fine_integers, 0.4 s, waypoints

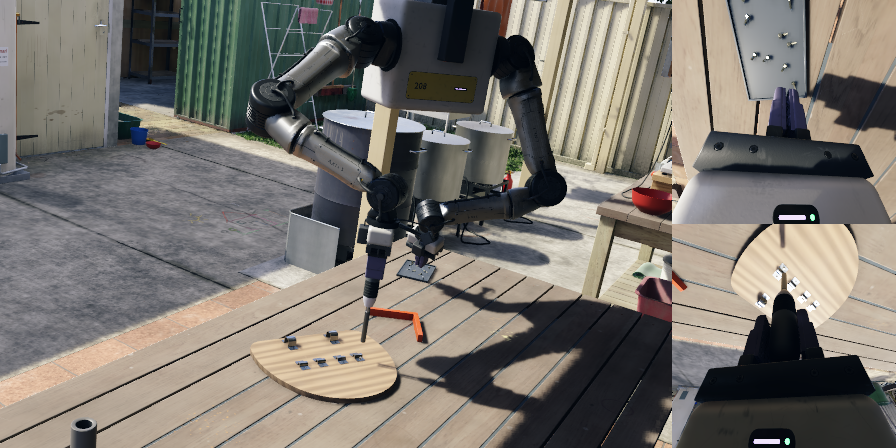R 475 -329 230, 1 0 -100, 87 -49 1, 31. L 30 70 64, -36 23 -91, 81 55 -18, 2. Base. Camera 1803 -1072 801, -86 41 -30, 39 91 13
47500,-32900,23043,27017,15890,42,3121,3001,7044,6365,-13126,-23659,-340,184,0,0,0

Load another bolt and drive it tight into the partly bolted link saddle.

46456,-30262,23846,27018,15888,44,0,12563,5671,7525,-17625,-21210,3955,321,-31,22,-1
